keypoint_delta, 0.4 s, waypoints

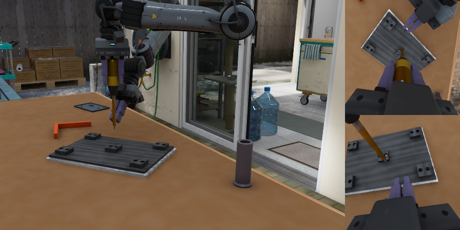R -188 320 1162, -25 72 -65, -93 1 36, 8. L -178 178 1079, 0 100 1, 98 0 20, 35. Base. Camera 400, 0 26 97, 100 -1 0

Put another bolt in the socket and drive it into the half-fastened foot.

R421478553500549575499547592 L604514502490499497509499501 B500500500
